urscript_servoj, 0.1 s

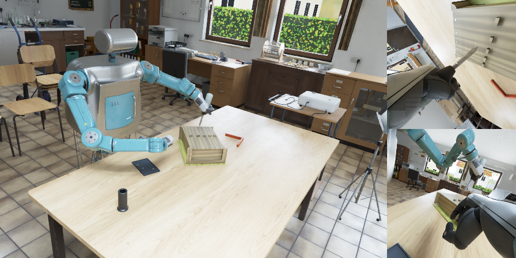R joints 52 13 -50 71 102 -73 -48, 431 49 113, -43 39 -81, 10 92 39, 3, tips 18 34 106, 18 60 108, 7 44 74. L joints 58 53 -46 128 18 -104 -24, 512 370 279, 31 87 -38, -77 46 43, 0, tips 37 -65 101, 19 -34 72, 5 -34 71. Torso joints 290. Base. Camera 1308 -997 841, -51 76 -40, 80 59 10
servoj([0.9041, 0.2211, -0.8704, 1.2393, 1.7752, -1.2723, -0.8446]) # right
rq_move(246) # right
set_thumb([0.018, 0.034, 0.106]) # right
set_index([0.018, 0.060, 0.108]) # right
set_middle([0.007, 0.044, 0.074]) # right
servoj([1.0063, 0.9328, -0.8046, 2.2260, 0.3182, -1.8124, -0.4220]) # left
rq_move(255) # left
set_thumb([0.037, -0.065, 0.101]) # left
set_index([0.019, -0.034, 0.072]) # left
set_middle([0.005, -0.034, 0.071]) # left
set_torso([0.290])
set_base([0.000, 0.000, 0.0000])

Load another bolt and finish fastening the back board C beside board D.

servoj([0.9374, 0.2418, -0.9389, 1.2846, 1.7167, -1.3738, -0.9706]) # right
rq_move(247) # right
set_thumb([0.018, 0.034, 0.107]) # right
servoj([0.9352, 1.0431, -0.7429, 2.2214, 0.3620, -1.8156, -0.3616]) # left
set_thumb([0.034, -0.069, 0.100]) # left
set_index([0.022, -0.044, 0.056]) # left
set_middle([0.006, -0.042, 0.055]) # left
set_base([0.000, 0.000, -0.0002])
